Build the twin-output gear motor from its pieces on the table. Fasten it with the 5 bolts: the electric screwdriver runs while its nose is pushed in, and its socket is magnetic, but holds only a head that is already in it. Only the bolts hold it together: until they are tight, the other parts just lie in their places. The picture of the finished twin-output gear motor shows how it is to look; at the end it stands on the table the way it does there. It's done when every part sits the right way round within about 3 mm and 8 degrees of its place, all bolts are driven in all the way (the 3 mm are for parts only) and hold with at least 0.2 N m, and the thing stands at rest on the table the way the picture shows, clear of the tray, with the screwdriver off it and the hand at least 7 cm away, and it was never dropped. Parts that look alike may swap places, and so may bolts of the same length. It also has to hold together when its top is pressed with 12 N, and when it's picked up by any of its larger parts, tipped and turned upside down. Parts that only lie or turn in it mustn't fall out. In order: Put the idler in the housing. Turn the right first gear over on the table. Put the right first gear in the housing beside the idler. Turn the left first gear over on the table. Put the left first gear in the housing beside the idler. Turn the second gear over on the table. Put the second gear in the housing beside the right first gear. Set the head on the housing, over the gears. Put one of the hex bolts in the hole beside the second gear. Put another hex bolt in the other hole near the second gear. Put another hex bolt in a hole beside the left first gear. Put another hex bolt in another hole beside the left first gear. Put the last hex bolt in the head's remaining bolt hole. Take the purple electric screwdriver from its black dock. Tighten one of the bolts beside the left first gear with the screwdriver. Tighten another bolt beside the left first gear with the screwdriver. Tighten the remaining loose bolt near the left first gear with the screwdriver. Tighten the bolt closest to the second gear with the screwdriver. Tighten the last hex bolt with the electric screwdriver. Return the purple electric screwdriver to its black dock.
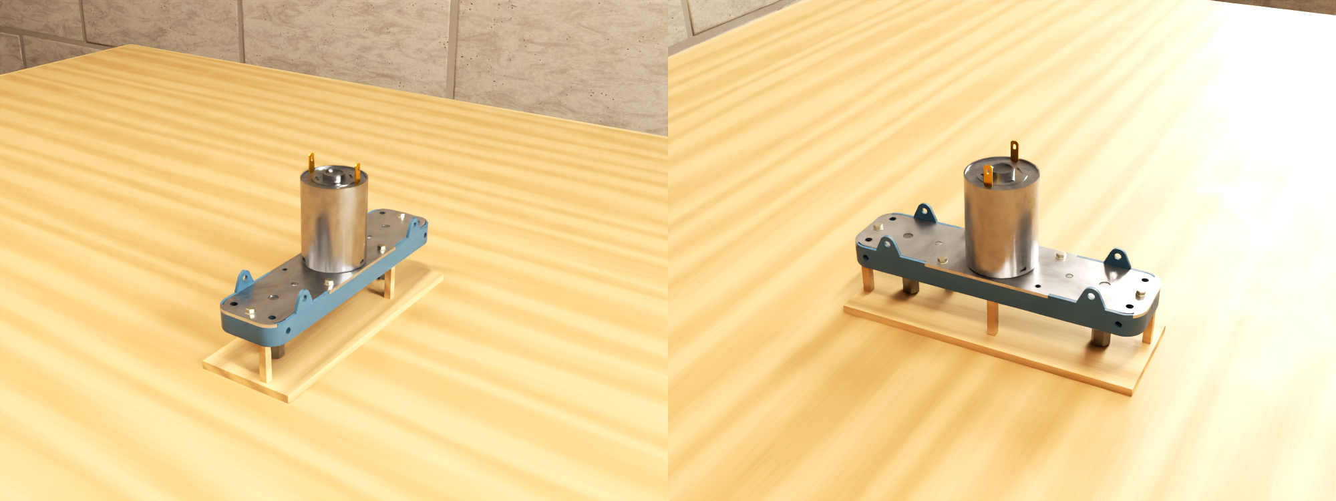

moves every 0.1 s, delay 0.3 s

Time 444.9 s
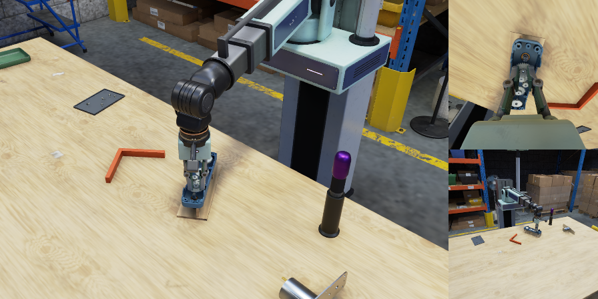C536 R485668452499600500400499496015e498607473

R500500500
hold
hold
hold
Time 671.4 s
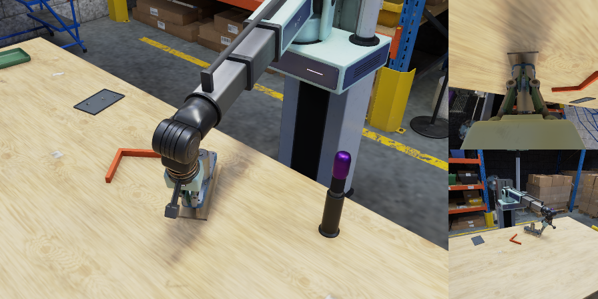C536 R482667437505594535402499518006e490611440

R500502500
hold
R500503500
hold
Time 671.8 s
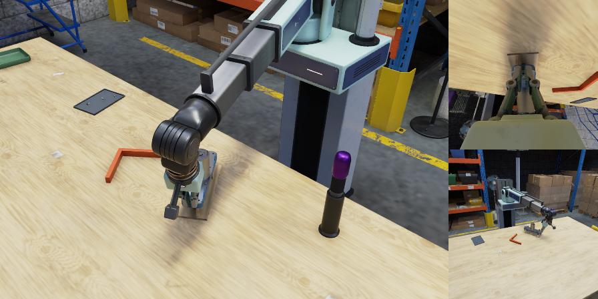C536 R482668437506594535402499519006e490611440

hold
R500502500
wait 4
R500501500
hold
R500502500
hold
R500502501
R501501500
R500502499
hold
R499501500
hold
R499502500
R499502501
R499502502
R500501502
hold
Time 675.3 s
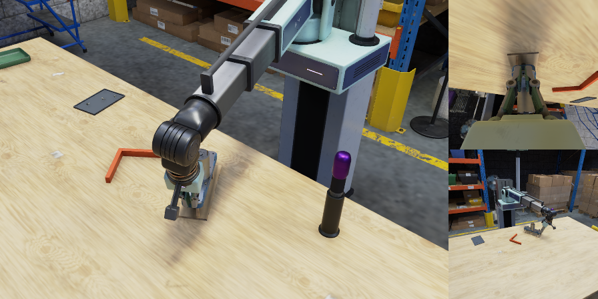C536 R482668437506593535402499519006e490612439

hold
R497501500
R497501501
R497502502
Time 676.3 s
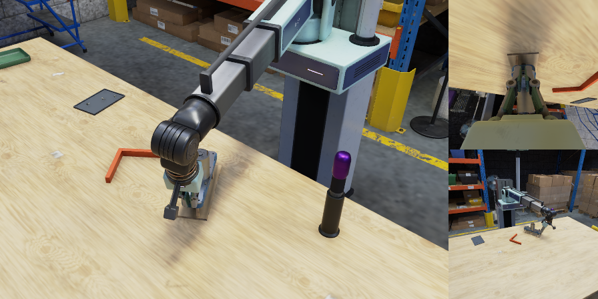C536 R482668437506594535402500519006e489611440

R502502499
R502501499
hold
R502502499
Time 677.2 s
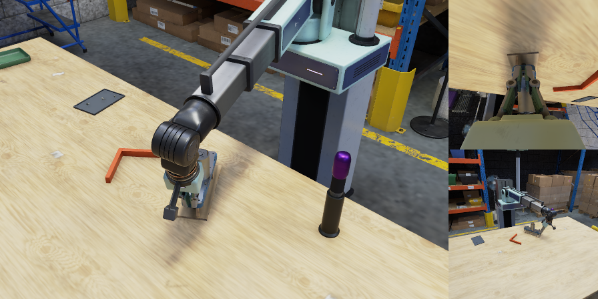C536 R482668437506593536402498520006e490612439

R505502499500500499500
R500500500500500500500
hold
hold
hold
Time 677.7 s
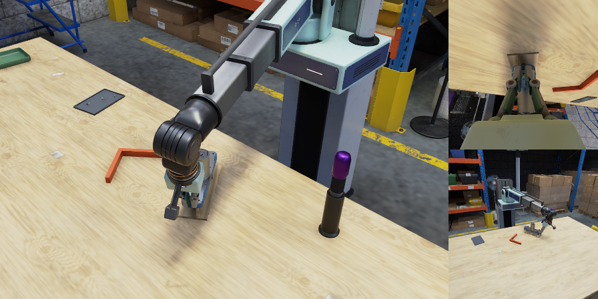C536 R482668437505593535402498519006e490611440

hold
hold
R500500500500500500514
R500500500500500500505
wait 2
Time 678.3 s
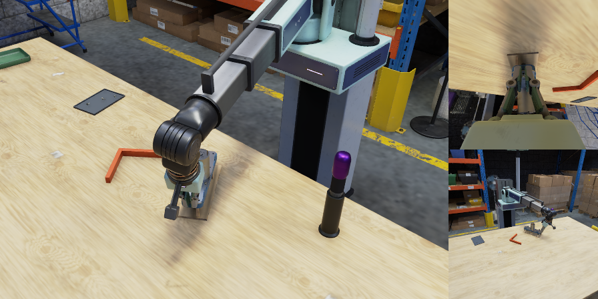C536 R482668437505594535402498519006e490611440

hold
hold
hold
hold
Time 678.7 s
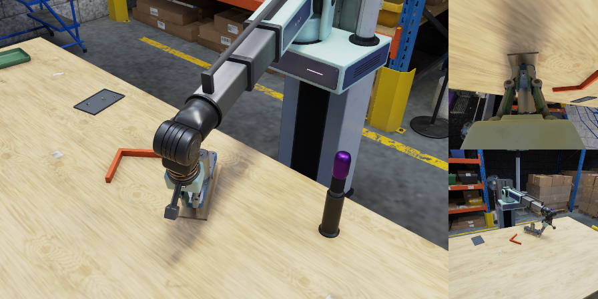C536 R482668437505594535402498519011e490611440

hold
hold
hold
hold
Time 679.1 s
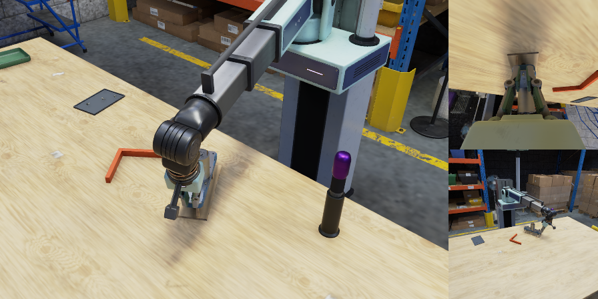C536 R482668437505594535402498519011e490611440

hold
hold
hold
hold
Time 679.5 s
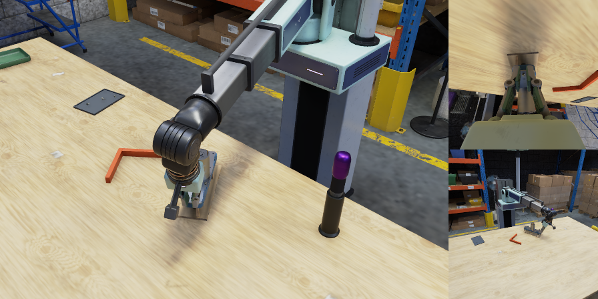C536 R482668437505594535402498519011e490611440

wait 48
R500500500
R500497499
R500493498
R499486498499499500500
R496482500498497500504
R489481509495491500500
R482483519491486501500
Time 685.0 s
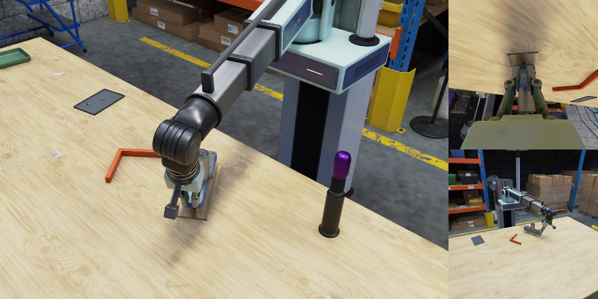C536 R482667437505594535402498519011e490611440

R475488532488479500500
R470492541486475500500
R466496547485471499500
R464499550486469498500
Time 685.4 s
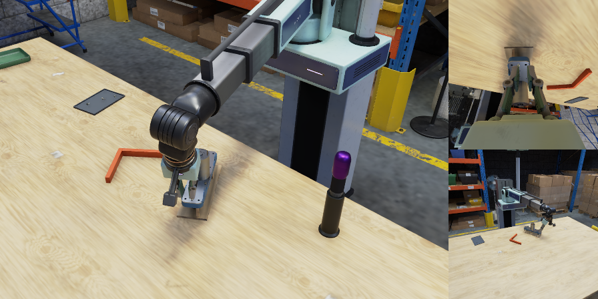C536 R479661439502595530401498511015e489605444

R464500552487468497500
R463500553489468496505
R462500554491468496500
R461502554492467496504
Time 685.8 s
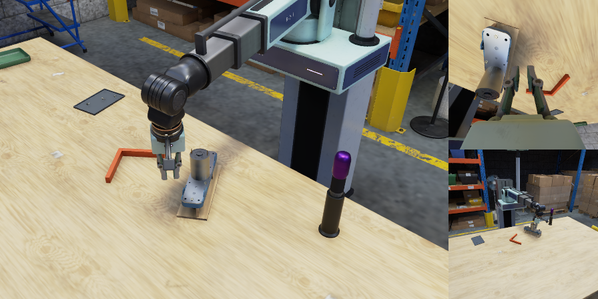C536 R468659454496599513402499480015e484601467

R460503554493466496500
R460504555495466495500
R460504555496466495500
R460505555496466494500
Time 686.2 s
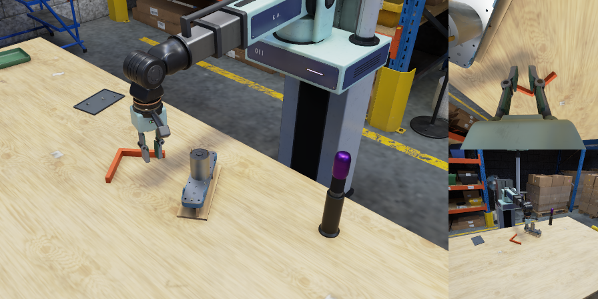C536 R454659475499600499419499441020e470601495

R461506555497466494505
R462506554497466494504
R462507554498466493500
R462507555499466493500
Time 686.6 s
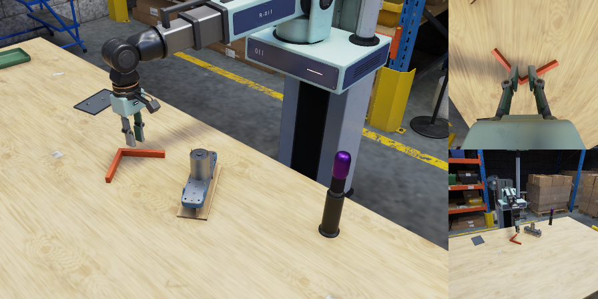C536 R442661492506600495444499417019e459602509

R461507556500467493500
R461506556501467493500
R461506555502467491500
R461507554503467490500
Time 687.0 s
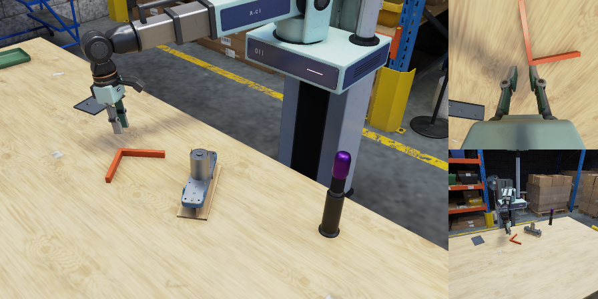C536 R429663510516599495481498402023e442604523

R463508553504468488500
R465509553506469486500
R466509552508470485500
R467510550510471484500
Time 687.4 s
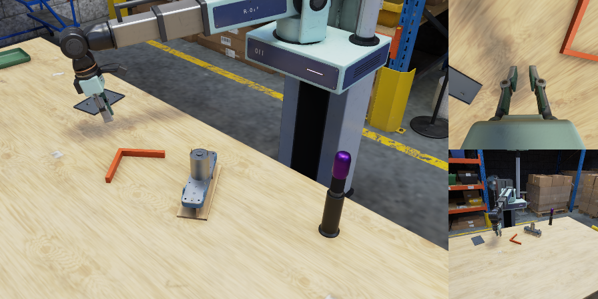C536 R414666532527596506524500403023e420608536

R468510549512472483500
R468509547514473483500
R469509545516474484500
R472510542517475486500
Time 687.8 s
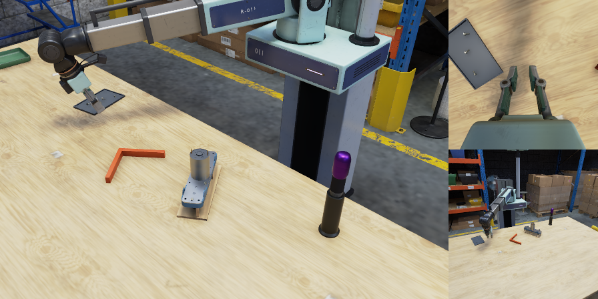C536 R404668548536590522552500415023e407613540

R476511535516478488500
R481512528513483491500
R487512518509489494500
R492510509506494497500
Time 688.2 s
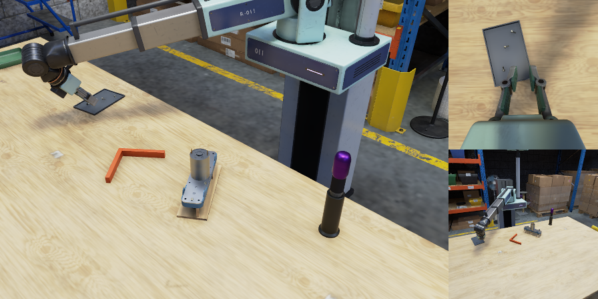C536 R394672563542577548576500435023e394623541

R497506503503497499500
R499503501
hold
R500500500
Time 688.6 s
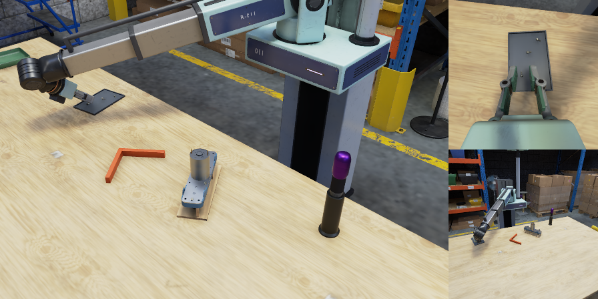C536 R388676571540567563585500447023e390632540

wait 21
R500501500500499500496
R500502501500498500500
R500504502500498500491
R500505502500497500500
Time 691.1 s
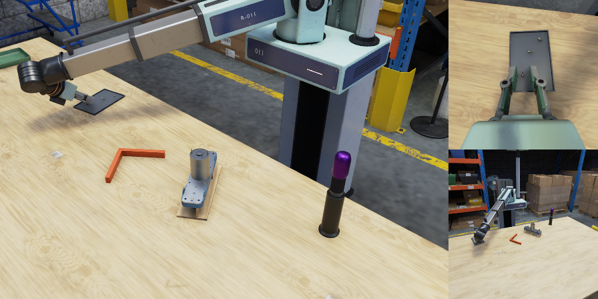C536 R388676571539566564585500448023e390633540

R500505502
R500504501
R500503501
hold
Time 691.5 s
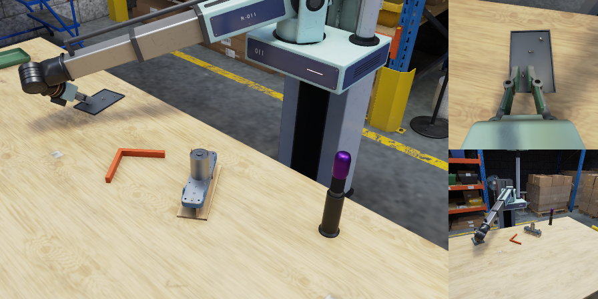C536 R388677572537566565587500450015e390634540

R500502500
R500503500
R500500500
hold
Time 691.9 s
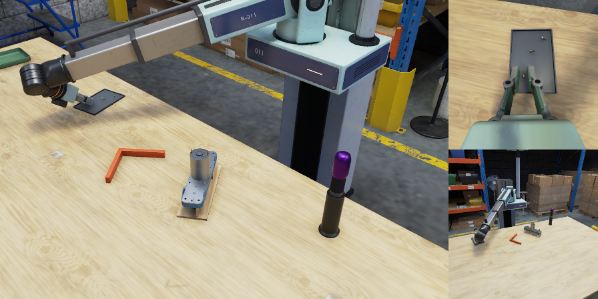C536 R388678572537566566587500451014e391635540

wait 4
R500500500500500500493
R500500500500500500493
R500500500500500500493
R500500500500500500493
hold
hold
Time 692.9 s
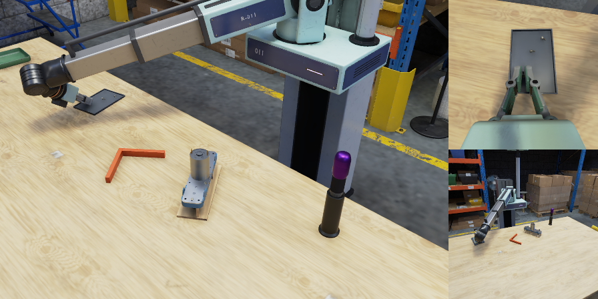C536 R388678572537566566587500451006e391635540

hold
hold
hold
hold
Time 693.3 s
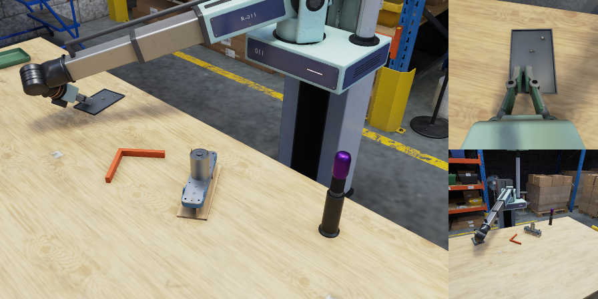C536 R388678572537566566587500451006e391635540

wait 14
R500497500
R500493500
R504488497499498501500
R508484492497496501500
R517483483494491503500
R526485474491486504500
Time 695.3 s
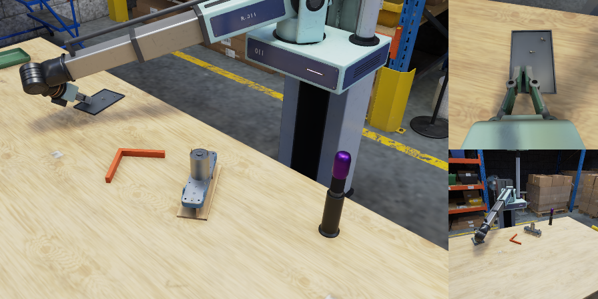C536 R388677572537566566587500451006e391634540

R535487464487482505500
R541488457485479505500
R544489453483477504500
R545491453482476503500
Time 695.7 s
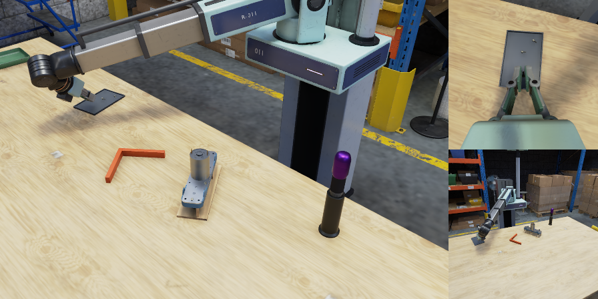C536 R396671564524573563593500464006e406625534

R545492452482476502500
R544492452482476501500
R544492451482477500500
R545492452482477498500
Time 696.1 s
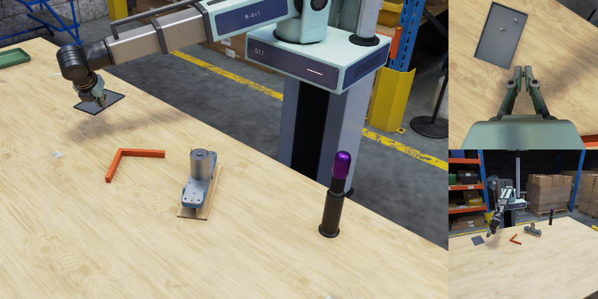C536 R409668550507584553599500488006e425617528

R546491453482477497500
R546490452482476495500
R546491451482476494500
R546492451482476493500
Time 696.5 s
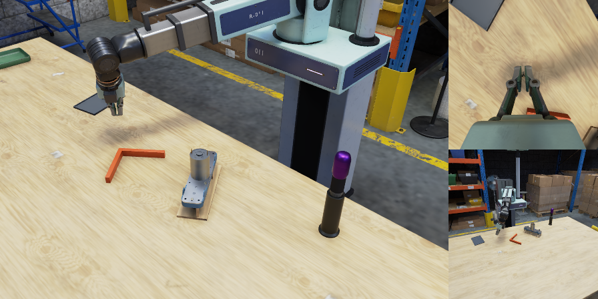C536 R424666533495593535599500515006e447610524

R546492450483476492500
R546491451484476491500
R545490451485476489500
R544490452485476488500
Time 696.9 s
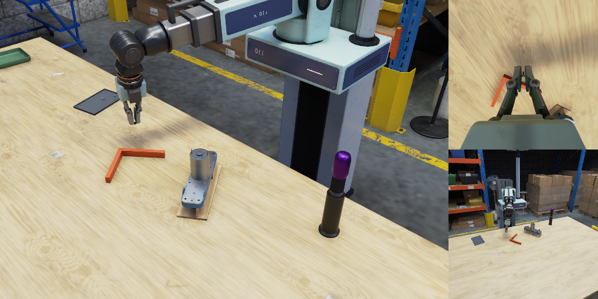C536 R442662514494599511589500546006e466603521

R545490452486476487500
R546489453487476486500
R548489453488477486500
R548490455489477485500
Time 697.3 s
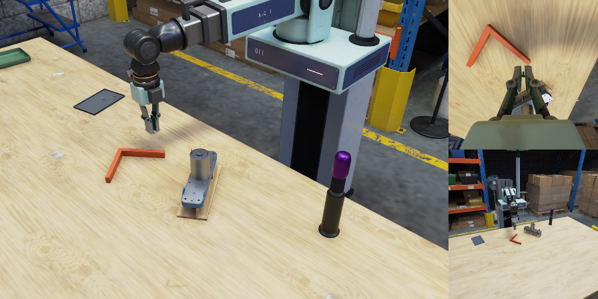C536 R455659500504600496575500566006e472600517

R544494460491480486500
R537498466493483488500
R527502476496489492500
R517503485498494495500
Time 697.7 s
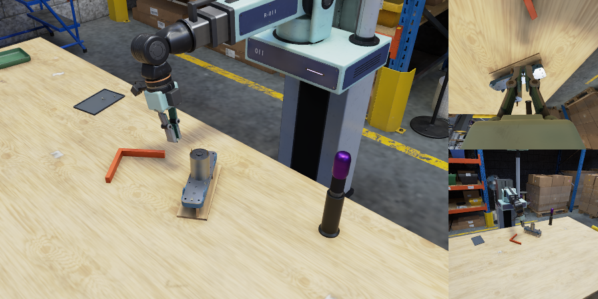C536 R471656484522597486554500584006e477599509

R509503492
hold
R501501499
hold
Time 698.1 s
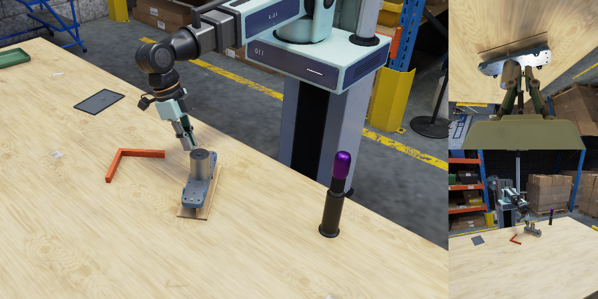C536 R480656476532594485543500590006e480600502

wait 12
R500501500
R500506499
R500513499499499500500
R500520498
R499524498
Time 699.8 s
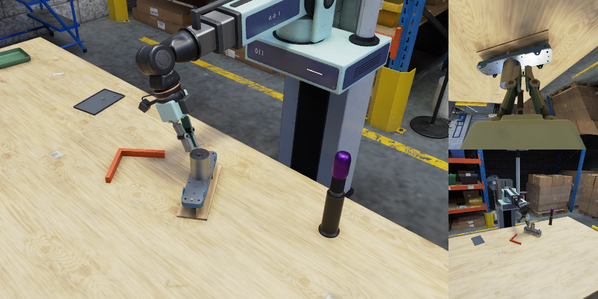C536 R481656476533593485543500590006e480601501

R499521498
R500516499
R500509500
hold
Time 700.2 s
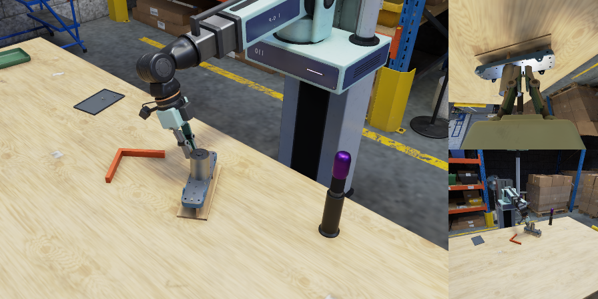C536 R480663475533593484542500591006e480607501

hold
hold
hold
hold
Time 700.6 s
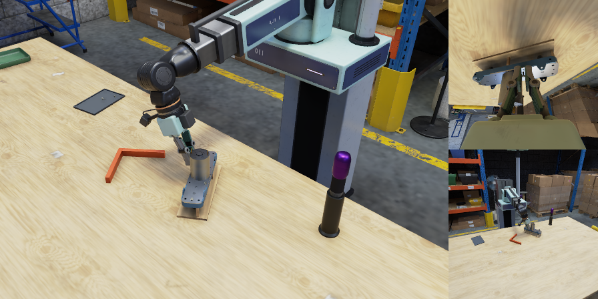C536 R480666475533593484542501591006e480609501

hold
R500501500499500500500
R500502500498500499500
R500503500
R500503500
R500503500
R500503500
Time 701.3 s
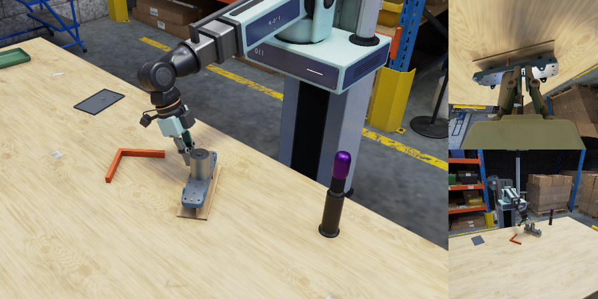C536 R480667475533593483542501591006e480609501

R500500500
hold
hold
hold
hold
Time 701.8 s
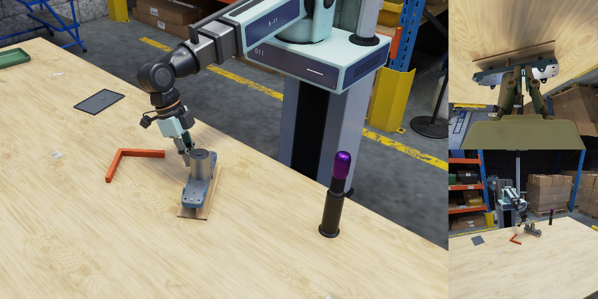C536 R480667475534593483542502591006e479610502

hold
hold
R500501500
R500502500
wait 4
